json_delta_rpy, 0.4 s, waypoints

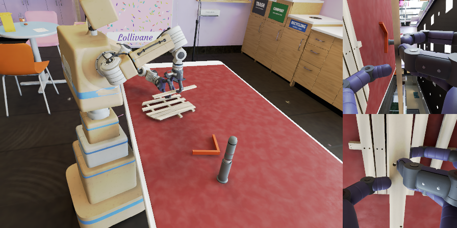R 439 -129 113, 0 2 -100, -5 100 2, 18, tips 0 -20 131, 0 15 131. L 409 -136 114, 6 -100 -4, 0 -4 100, 22, tips 0 20 130, 0 -19 130. Base. Camera -236 -1139 758, 45 70 -56, 86 -51 6

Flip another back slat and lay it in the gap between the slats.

{"right": {"position": {"x": 0.0, "y": 0.0, "z": 0.1}, "grip": 0.03, "thumb": {"thumb_x": 0.0, "thumb_y": 8.5, "thumb_z": -4.6}, "index": {"index_x": 0.0, "index_y": -13.2, "index_z": -7.2}}, "left": {"position": {"x": 0.1, "y": -0.1, "z": 0.1}, "grip": 0.12, "thumb": {"thumb_x": 0.0, "thumb_y": -5.8, "thumb_z": 0.3}, "index": {"index_x": 0.0, "index_y": 2.8, "index_z": 0.5}}, "base": {"forward": 0.1, "left": 0.1, "turn_left": 0.0}}
